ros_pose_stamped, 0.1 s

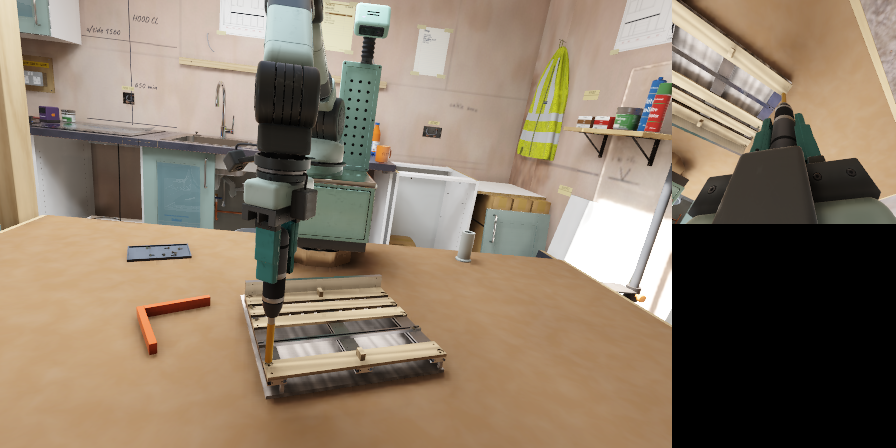R 567 -78 950, 0 0 -100, 89 -46 0, 31. Camera 1062 -43 1160, -96 8 -27, 5 99 11
pose: {position: {x: 0.5669, y: -0.0779, z: 0.9497}, orientation: {x: -0.853, y: -0.521, z: 0.000, w: 0.002}}
gripper: {position: 0.0308}

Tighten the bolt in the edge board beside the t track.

pose: {position: {x: 0.5670, y: -0.0780, z: 0.9527}, orientation: {x: -0.807, y: -0.590, z: 0.000, w: 0.002}}
gripper: {position: 0.0000}
